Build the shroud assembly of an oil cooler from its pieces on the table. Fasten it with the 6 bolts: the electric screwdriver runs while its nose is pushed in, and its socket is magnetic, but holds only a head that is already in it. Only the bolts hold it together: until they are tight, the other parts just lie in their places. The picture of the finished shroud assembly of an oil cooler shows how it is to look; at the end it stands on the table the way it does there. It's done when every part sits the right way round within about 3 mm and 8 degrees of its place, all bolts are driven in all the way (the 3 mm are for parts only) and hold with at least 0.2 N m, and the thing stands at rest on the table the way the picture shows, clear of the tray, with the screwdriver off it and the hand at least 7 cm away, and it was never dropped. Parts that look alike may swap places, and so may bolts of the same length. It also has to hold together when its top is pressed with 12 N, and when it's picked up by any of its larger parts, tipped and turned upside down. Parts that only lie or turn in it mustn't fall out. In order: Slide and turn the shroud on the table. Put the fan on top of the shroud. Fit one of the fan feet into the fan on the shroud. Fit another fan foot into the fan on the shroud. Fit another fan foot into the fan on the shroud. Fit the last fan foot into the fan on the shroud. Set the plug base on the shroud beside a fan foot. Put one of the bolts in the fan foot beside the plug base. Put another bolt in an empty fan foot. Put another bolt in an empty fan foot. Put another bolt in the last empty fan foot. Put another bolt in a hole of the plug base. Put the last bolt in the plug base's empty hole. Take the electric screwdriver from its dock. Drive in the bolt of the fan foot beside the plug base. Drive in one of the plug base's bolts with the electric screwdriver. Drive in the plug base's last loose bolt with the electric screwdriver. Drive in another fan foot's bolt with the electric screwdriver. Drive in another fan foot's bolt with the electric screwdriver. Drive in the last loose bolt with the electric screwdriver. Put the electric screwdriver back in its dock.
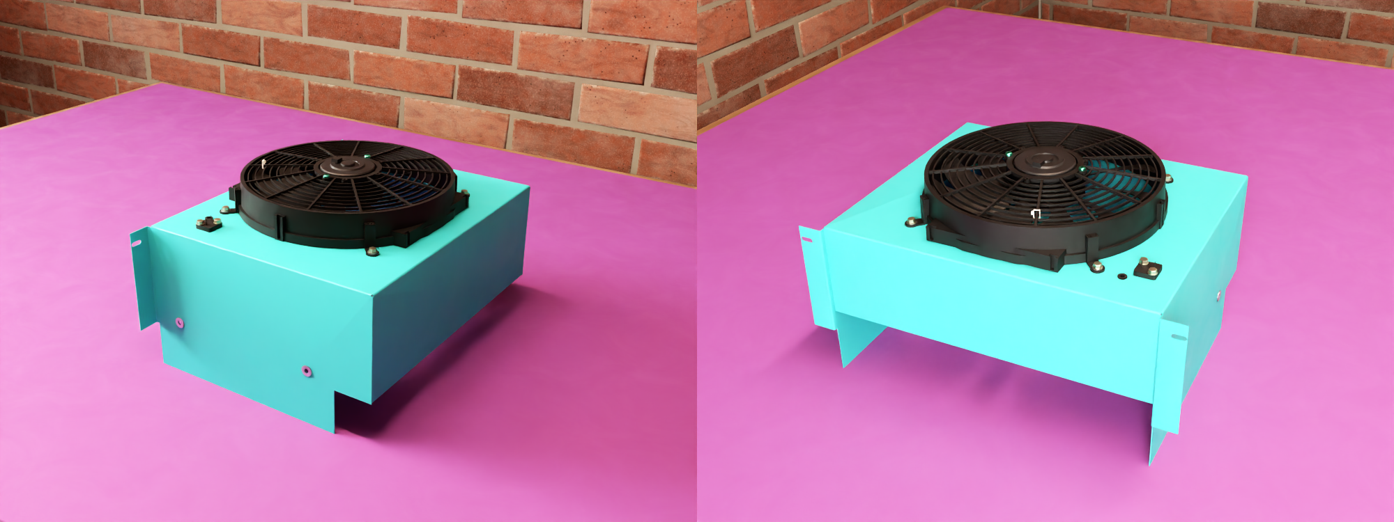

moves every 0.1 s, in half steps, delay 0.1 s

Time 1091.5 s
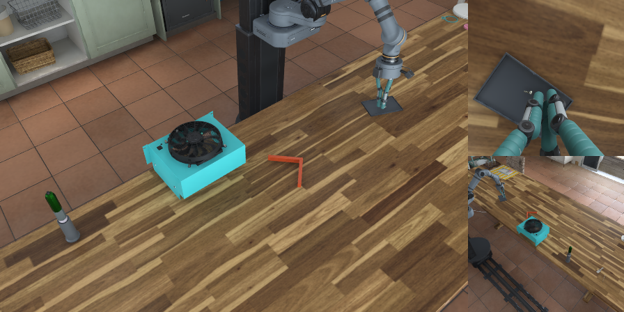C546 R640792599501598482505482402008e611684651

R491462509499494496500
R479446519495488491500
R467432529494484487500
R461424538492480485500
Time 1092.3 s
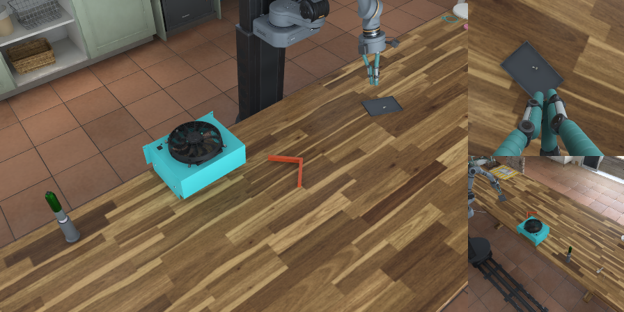C546 R629766609521594475521470407008e589663670

R458420536495478483500
R456418534495476483500
R456418537495476483500
R457422540494478485500
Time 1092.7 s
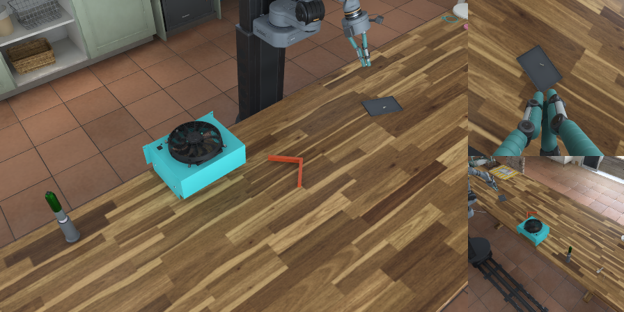C546 R619749617537589473531461413008e569658686

R468450525496484489500e477506545
R482480509499490494500e535500524
R493492505501494496500e564498516
R493490507500496498500e549498512
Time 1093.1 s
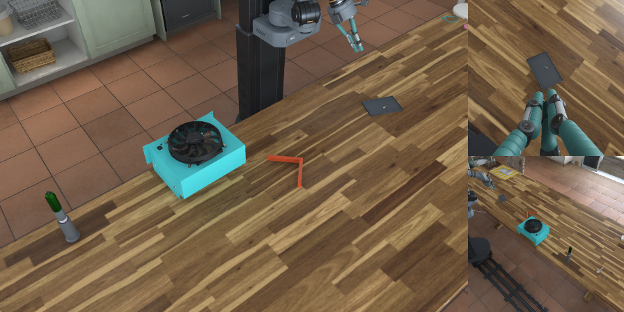C546 R611737623548584474537454419008e564659698

R487490508498496498500
R485492504498496498500
R488492502498496498500e506502503
R489492504498496498500
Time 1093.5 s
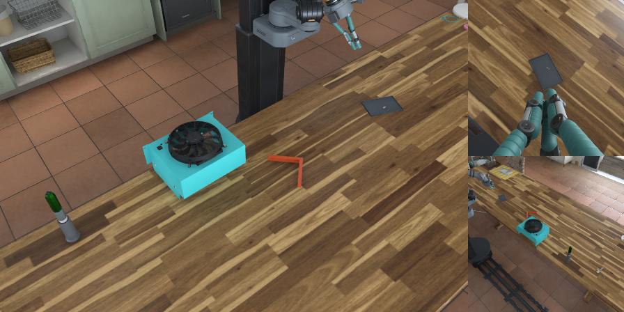C546 R609735625551582475538452421008e570659700

R489492504498496498500e510500502
R485492504500496498500
R487492504500496498500e511498498
R489492504499496496500
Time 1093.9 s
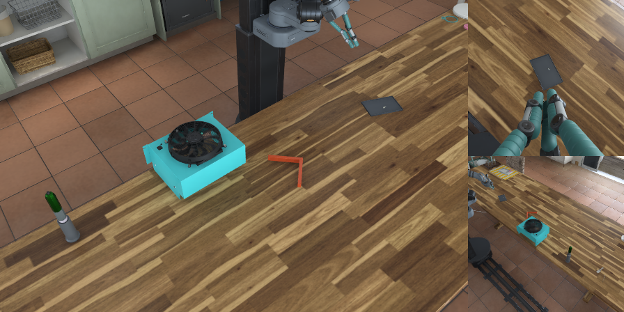C546 R606733626553581475540450423008e571660701

R479494505497494495500e511500496
R444494505491490491500e507500481
R414492507488484486500e494498459
R400494506485482481500e480494436
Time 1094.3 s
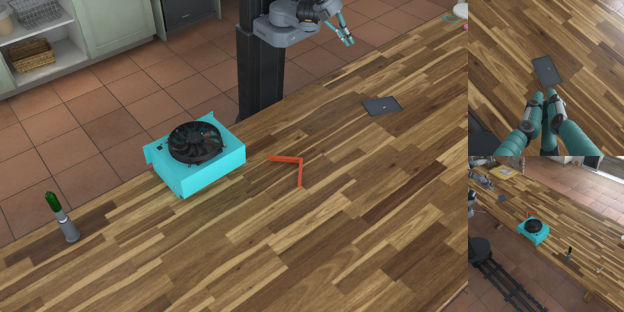C546 R600732627558578475541446427008e573660700

R400498506483482481500
R404498507482484483500e436492419
R401496509482484483500
R403500511482484483500
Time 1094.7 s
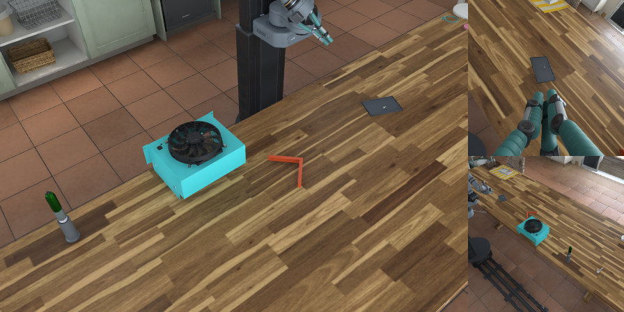C546 R578730628571565473541431440008e565658685

R400502506484484483500
R400502504484484483500
R400500504482484483500
R402500505480484483500
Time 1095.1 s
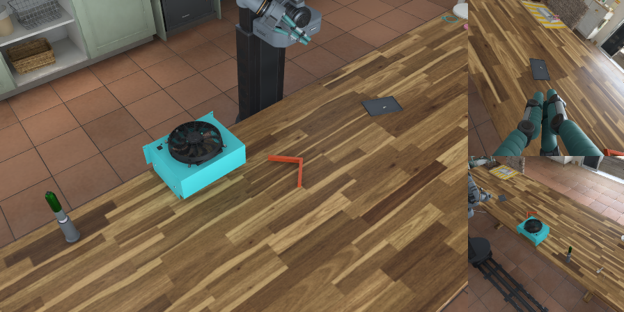C546 R557730630582551474537419455008e540660672

R410504496479486482500
R430520471475486480500
R458538445473486477500
R493548428475488478500
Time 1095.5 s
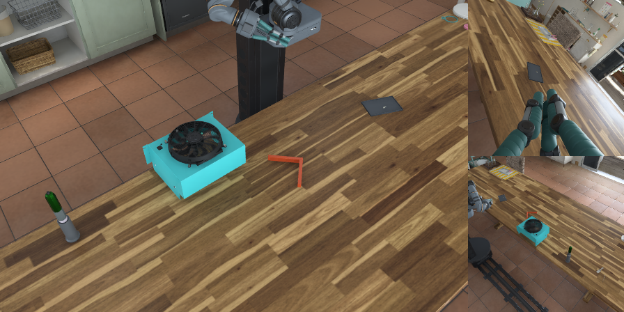C546 R537732628591534477528408474008e510668663

R518550424477492482500
R525548431480496487500
R519540444485498490500
R512528461491500494500
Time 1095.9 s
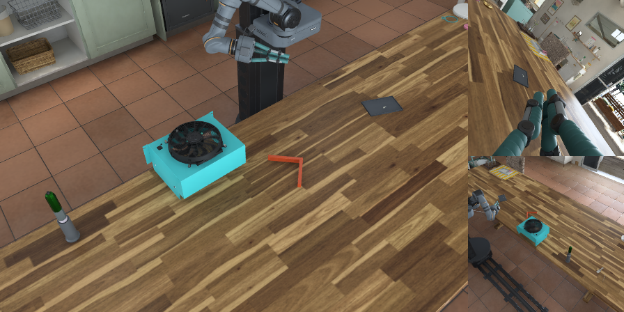C546 R538742613597516481515401493008e496684647

R508516477494500499500
R506506491
R503500496
R500500498500502500500
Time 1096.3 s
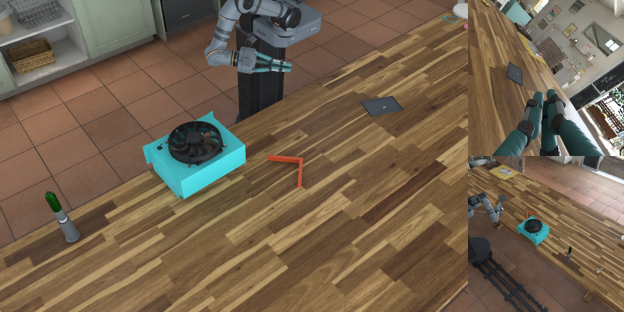C546 R540747607598512482511401498008e495690641

R500500500
hold
hold
B500496500
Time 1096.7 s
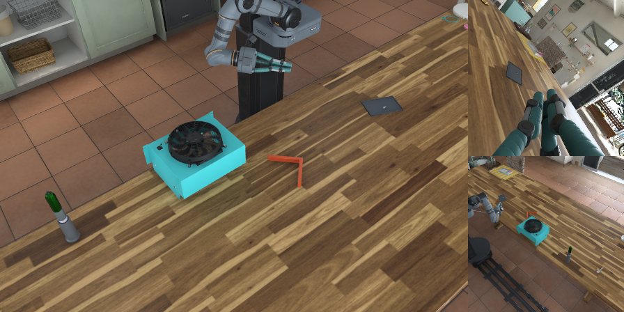C546 R540746607598512481511401498008e495690641

B500490500
B500483500
B500476500
B500469501
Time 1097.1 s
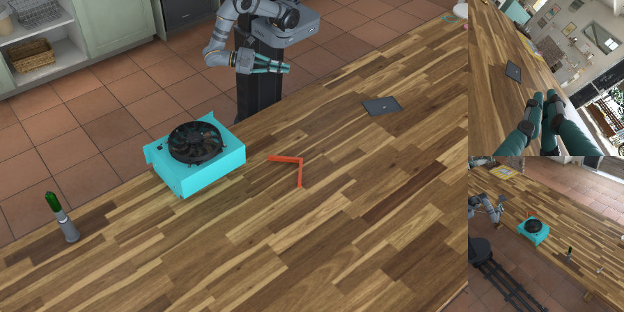C546 R537746605598512481511401498008e492690639

B500462501
B500457500
B500451500
B500447501
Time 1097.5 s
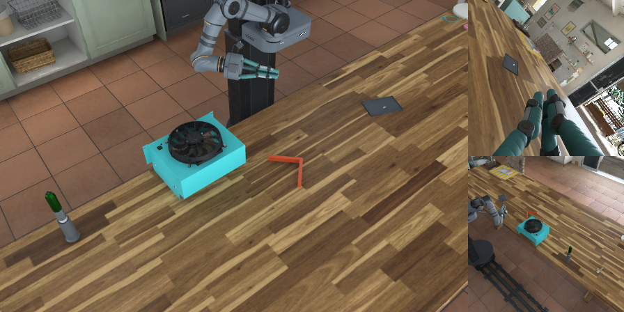C546 R524746595598512481511401498008e479690630

B500442501
B500438501
B500435501
B500432501
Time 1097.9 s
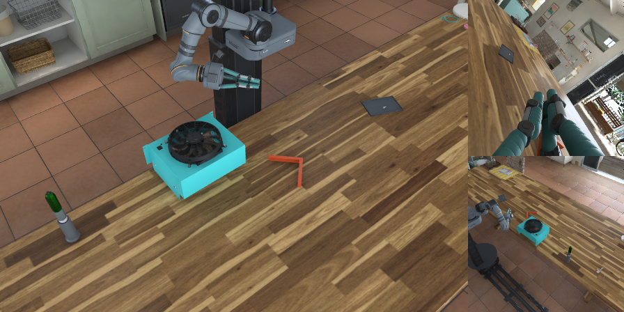C546 R504746580598512482512401498008e459690615

B500430501
B499429501
B499429501
B500429500
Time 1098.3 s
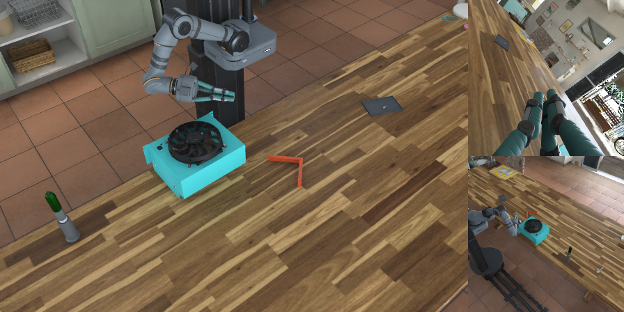C546 R480747562598512482512401498008e435690596

B500430500
B499432501
B499434501
B500437501
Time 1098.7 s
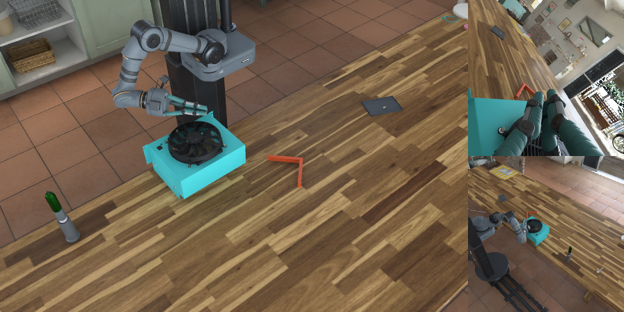C546 R455747544598512482511401498008e410690578

B500441501
B499445501
B499449501
B500455500
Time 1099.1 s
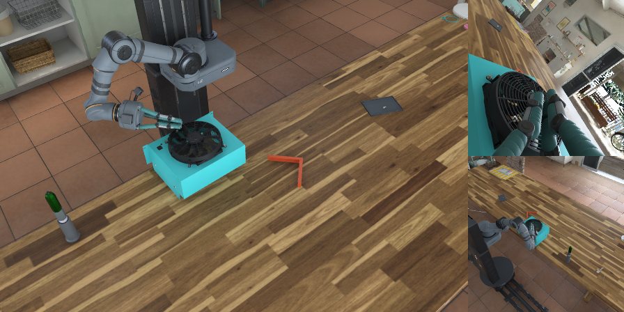C546 R434747528598512483511401498008e389690562

B500461500
B499467500
B499473501
B500480501
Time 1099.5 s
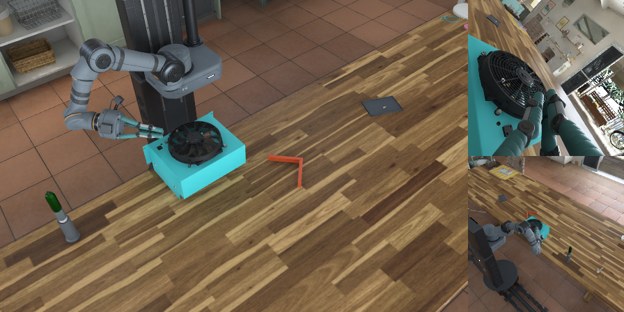C546 R420747517598512483511401498008e375690551

B500488500
B500495500
hold
R502500500
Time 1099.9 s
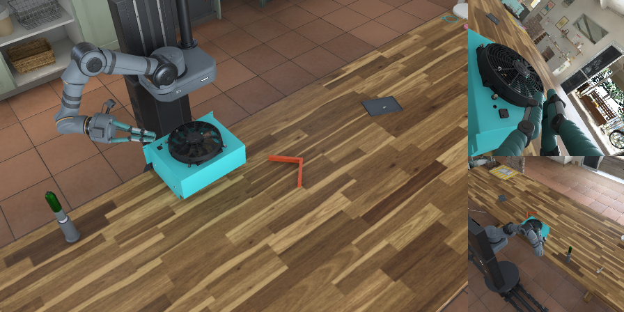C546 R415746514598512483511401498008e370690548

hold
hold
hold
hold
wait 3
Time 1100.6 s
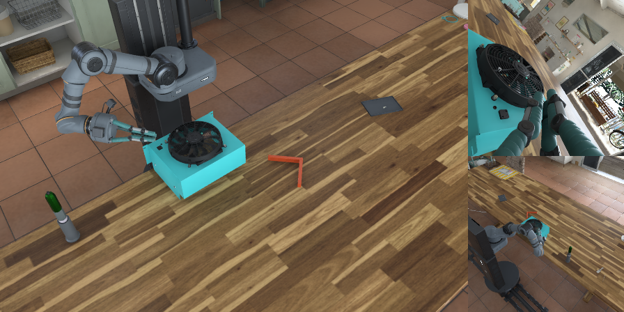C546 R416746514598512483511401498008e370690548

hold
R504510503
R507522507500502500500
R507522505
R504510503500502500500
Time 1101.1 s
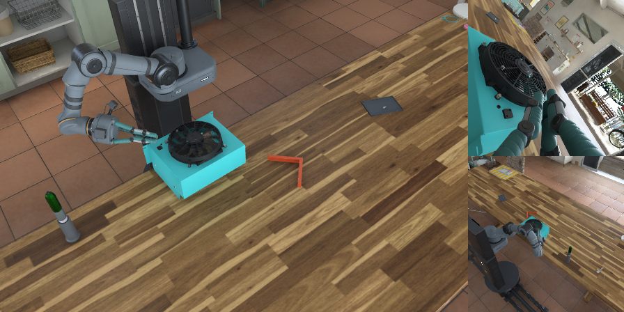C546 R417749515598511482511401498008e370691547

hold
hold
hold
hold
hold
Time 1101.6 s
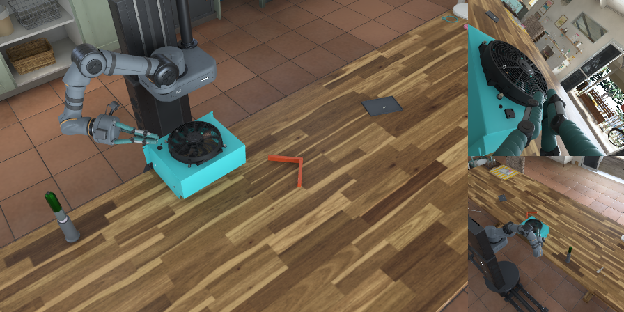C546 R417750515598511481511401498008e370692548

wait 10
R499504504
R501508506
R501510506
R503510507
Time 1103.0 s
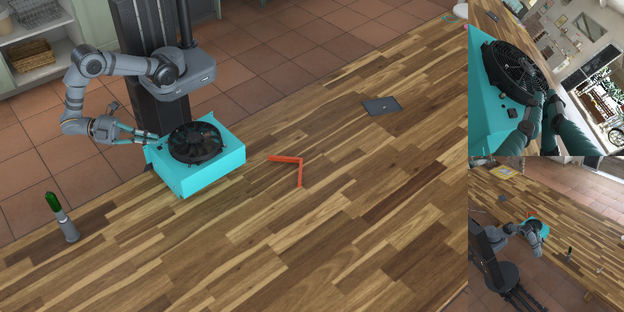C546 R417751516598511481511401498008e369692548

R503508507
R503508507
R501510506
R501510506
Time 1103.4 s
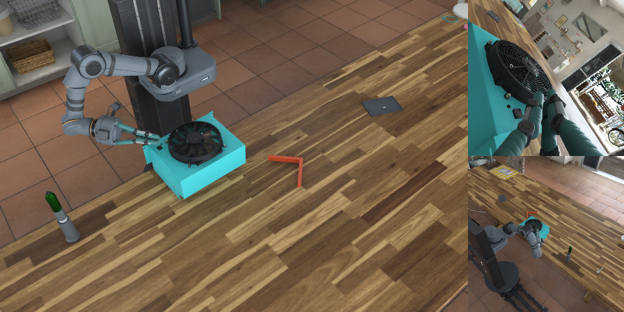C546 R417753517598511481511401498008e369693548

R501510506
R503510507
R501510504
R502510502
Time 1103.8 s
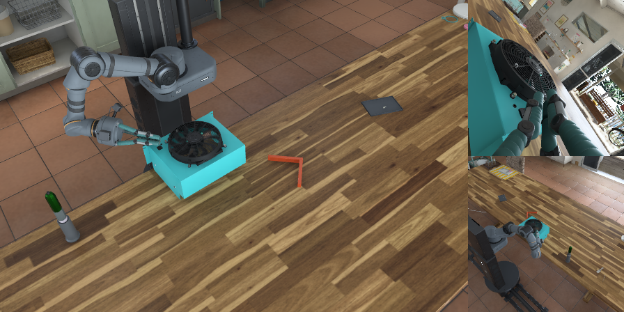C546 R418755518598511481511401498008e368695548

R502512502
R502512502
R502510502
R501510504
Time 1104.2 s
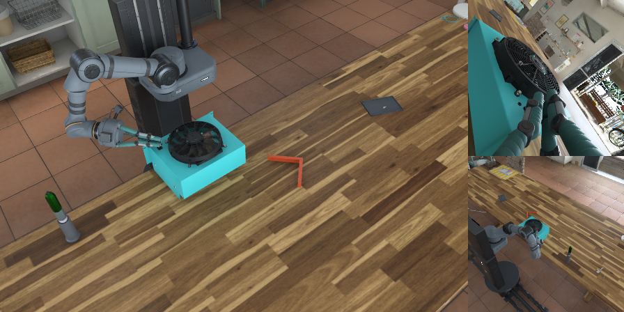C546 R418758519598511481511401498008e367697548

R501512504
R502512502
R502510502
hold
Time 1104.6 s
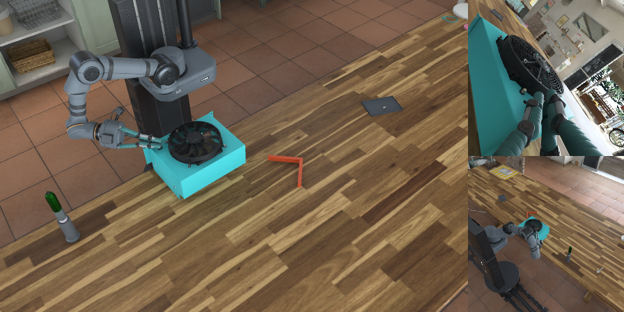C546 R418760520598511481511401498008e366698547

hold
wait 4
R498502500
hold
hold
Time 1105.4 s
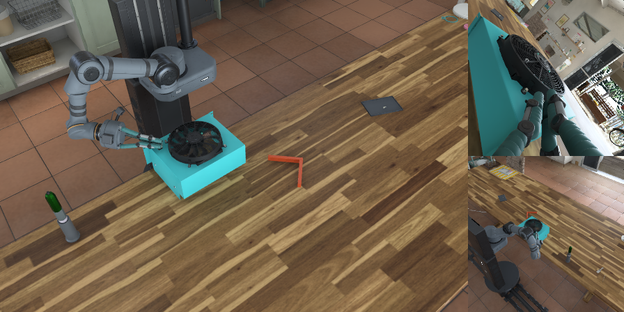C546 R418761520598511481511401498008e366699547

hold
R500502500
hold
hold
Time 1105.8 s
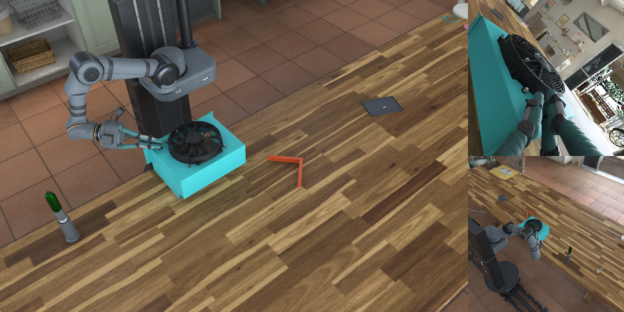C546 R418761520598511481511401498008e366699547

hold
R500502500
hold
hold
